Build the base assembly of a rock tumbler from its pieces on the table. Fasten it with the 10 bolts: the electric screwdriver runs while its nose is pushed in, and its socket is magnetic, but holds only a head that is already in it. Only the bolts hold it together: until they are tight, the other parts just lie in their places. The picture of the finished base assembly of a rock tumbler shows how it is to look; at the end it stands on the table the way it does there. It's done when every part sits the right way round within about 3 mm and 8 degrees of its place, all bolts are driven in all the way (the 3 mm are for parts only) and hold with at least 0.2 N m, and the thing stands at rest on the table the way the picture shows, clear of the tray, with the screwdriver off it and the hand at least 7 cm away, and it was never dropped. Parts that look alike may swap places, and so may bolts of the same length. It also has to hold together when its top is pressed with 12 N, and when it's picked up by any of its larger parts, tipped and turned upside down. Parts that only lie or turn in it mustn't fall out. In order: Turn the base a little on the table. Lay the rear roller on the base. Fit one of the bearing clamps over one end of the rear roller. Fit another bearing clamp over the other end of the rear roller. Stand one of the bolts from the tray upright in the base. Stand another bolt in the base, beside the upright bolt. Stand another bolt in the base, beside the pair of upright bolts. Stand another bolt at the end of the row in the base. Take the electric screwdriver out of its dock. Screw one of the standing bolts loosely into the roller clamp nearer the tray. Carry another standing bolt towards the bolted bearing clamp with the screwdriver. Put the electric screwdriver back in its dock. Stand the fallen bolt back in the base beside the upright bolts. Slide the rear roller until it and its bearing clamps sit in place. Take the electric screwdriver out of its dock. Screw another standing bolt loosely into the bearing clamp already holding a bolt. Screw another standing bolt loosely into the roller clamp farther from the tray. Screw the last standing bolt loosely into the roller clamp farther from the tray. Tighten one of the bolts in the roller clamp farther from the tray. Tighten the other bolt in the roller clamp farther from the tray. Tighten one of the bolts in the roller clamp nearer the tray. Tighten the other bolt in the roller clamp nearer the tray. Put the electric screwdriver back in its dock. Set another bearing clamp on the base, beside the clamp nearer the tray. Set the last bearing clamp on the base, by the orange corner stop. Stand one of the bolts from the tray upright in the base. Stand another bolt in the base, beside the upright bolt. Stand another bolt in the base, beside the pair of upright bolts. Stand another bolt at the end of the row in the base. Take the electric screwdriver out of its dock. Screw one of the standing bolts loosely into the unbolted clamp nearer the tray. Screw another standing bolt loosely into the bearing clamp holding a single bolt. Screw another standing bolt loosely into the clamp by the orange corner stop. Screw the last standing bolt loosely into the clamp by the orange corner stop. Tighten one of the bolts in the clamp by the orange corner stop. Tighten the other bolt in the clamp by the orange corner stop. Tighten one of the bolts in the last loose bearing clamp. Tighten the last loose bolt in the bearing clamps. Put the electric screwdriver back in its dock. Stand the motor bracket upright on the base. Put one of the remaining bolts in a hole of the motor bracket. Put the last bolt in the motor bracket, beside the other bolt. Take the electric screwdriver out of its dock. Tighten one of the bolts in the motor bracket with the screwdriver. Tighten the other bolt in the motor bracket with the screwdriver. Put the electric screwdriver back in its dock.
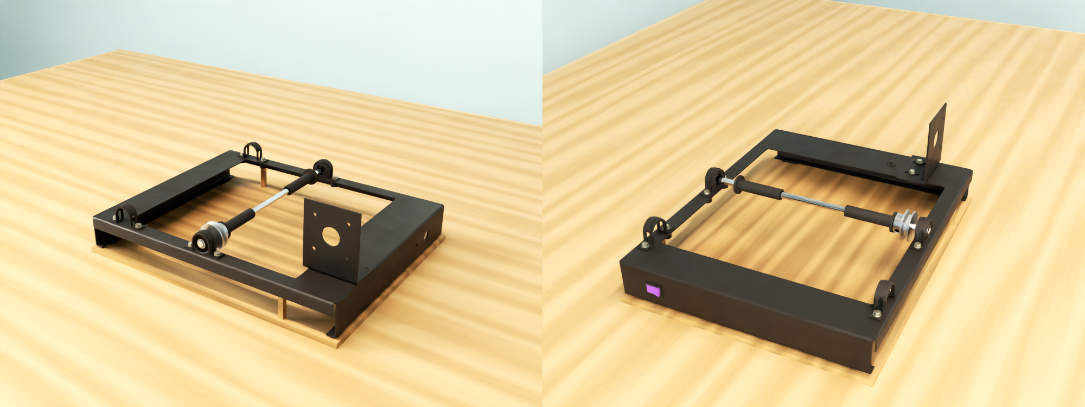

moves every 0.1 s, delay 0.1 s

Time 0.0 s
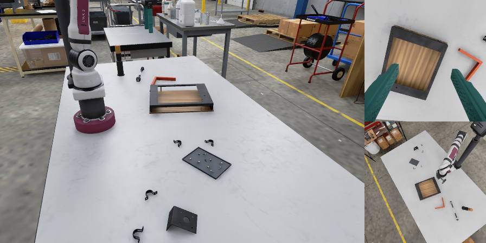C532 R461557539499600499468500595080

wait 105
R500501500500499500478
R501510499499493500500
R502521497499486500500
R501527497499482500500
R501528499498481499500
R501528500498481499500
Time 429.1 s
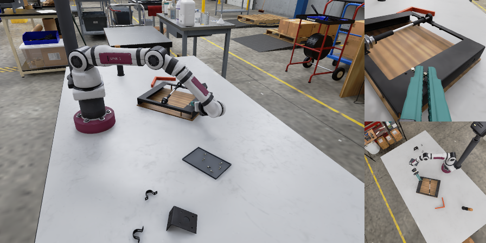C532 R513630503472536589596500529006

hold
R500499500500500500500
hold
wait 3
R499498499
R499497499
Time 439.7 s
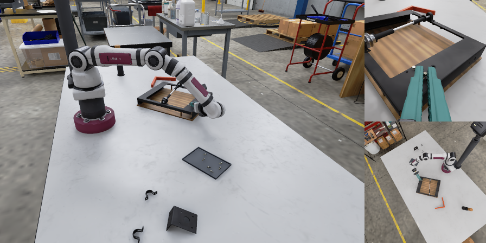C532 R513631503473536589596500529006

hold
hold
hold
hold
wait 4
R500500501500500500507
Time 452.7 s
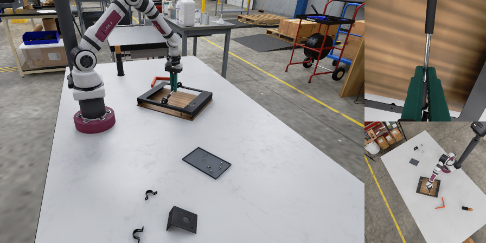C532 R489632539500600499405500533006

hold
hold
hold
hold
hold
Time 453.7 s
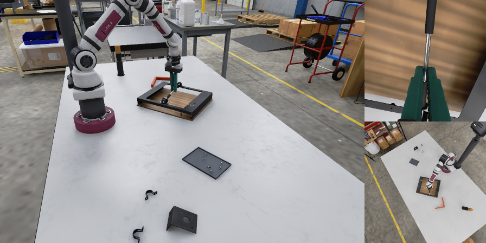C532 R489632540500600499405500532006

hold
hold
hold
hold
hold
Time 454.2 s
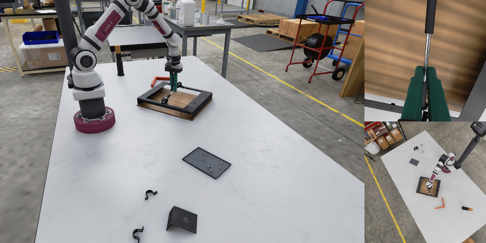C532 R489632540500600499405500532006

hold
hold
hold
hold
hold
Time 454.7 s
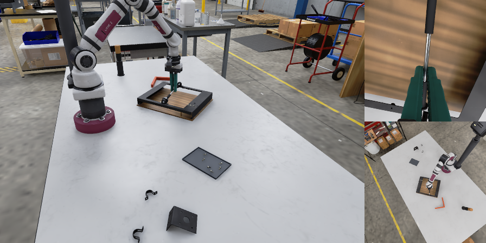C532 R489632540500600499405500532006

hold
hold
hold
hold
hold
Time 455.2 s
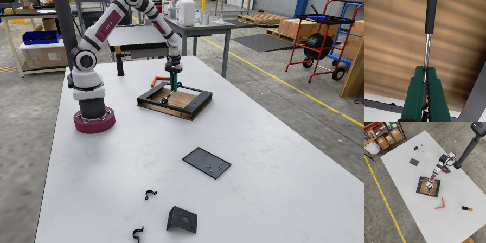C532 R489632540500600499405500532006

hold
hold
hold
hold
hold
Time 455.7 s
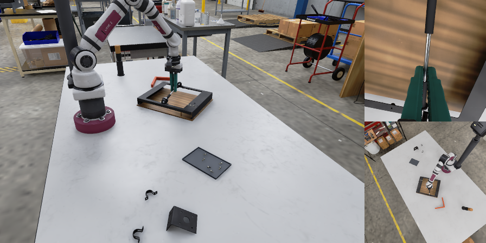C532 R489632540500600499405500532006

hold
hold
hold
hold
hold
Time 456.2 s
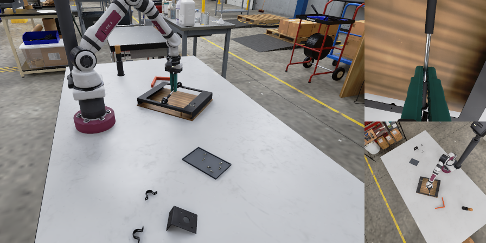C532 R489632540500600499405500532006

hold
hold
hold
hold
hold
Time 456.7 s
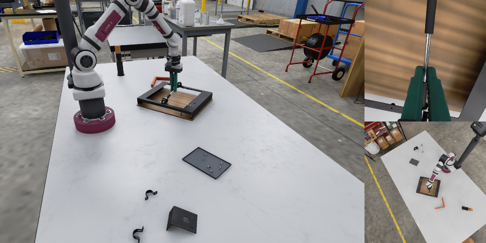C532 R489632540500600499405500532006

hold
hold
hold
hold
hold
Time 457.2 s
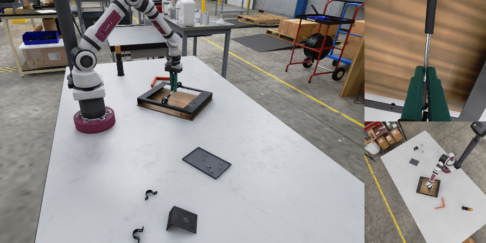C532 R489632540500600499405500532006

hold
hold
hold
hold
hold
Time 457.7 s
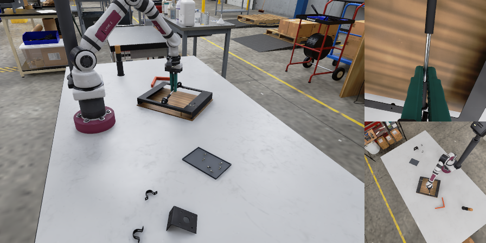C532 R489632540500600499405500532006

hold
hold
hold
hold
hold
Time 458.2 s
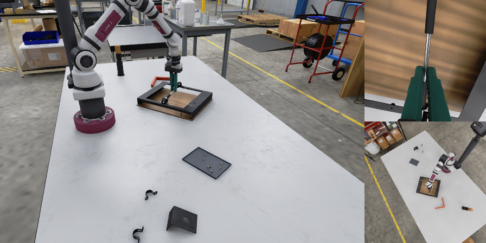C532 R489632540500600499405500532006

hold
hold
hold
hold
hold
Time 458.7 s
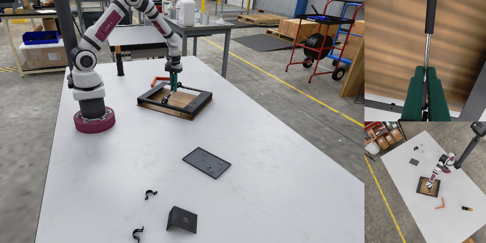C532 R489632540500600499405500532006

hold
hold
hold
hold
hold
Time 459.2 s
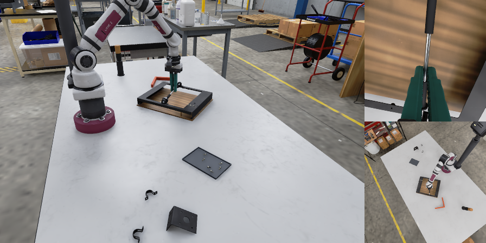C532 R489632540500600499405500532006

hold
hold
hold
hold
hold
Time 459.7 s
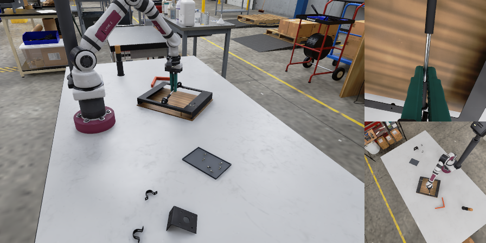C532 R489632540500600499405500532006

R501500500
R502500500500501500500
R503500499500502500500
R504500498500504500500
R504500497500504500500
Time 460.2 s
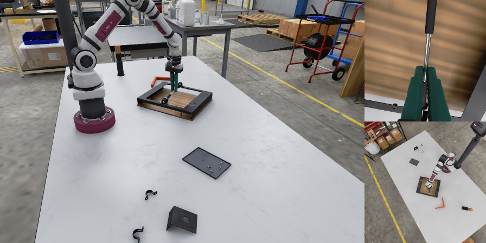C532 R490632539500600499406500535006

R504500496500504500500
R505500496500505499500
R506500497500506499500
R506500497500505500500
R505500496500505500500
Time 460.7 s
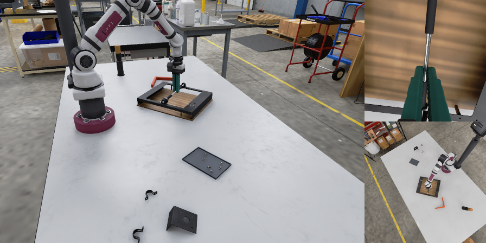C532 R493632537500600499410501543006

R505500496500504500500
R504500497500504500500
R504500498500503500500
R503500498500503500500
R503500497500503499500
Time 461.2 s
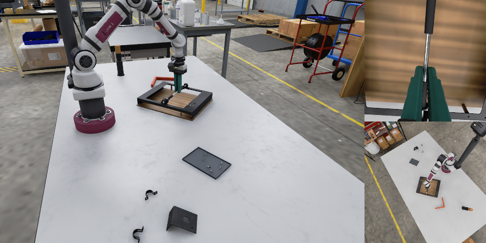C532 R494632536499600500412500548006

hold
hold
R500501500499500500500
R498501501499499500500
R498500502500498500500
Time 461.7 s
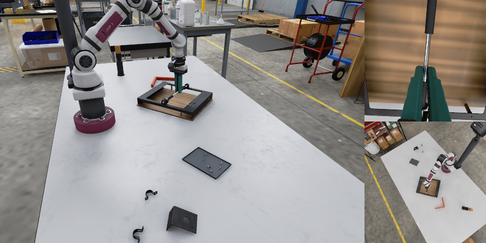C532 R495632536500600499413500550006

R498500501
R499500501500499500500
R499500500500499500500
R499500500
hold
